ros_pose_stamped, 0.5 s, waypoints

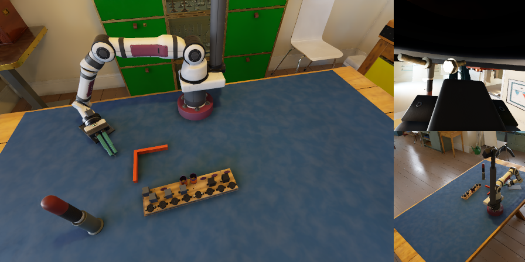R 194 -371 13, 80 44 -42, -48 88 0, 6. Camera 654 -95 614, -63 9 -77, 18 98 -3
pose: {position: {x: 0.1943, y: -0.3711, z: 0.0127}, orientation: {x: -0.210, y: 0.815, z: 0.135, w: 0.522}}
gripper: {position: 0.0060}

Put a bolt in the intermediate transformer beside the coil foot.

pose: {position: {x: 0.2015, y: -0.3553, z: 0.0318}, orientation: {x: -0.262, y: 0.804, z: 0.124, w: 0.520}}
gripper: {position: 0.0005}
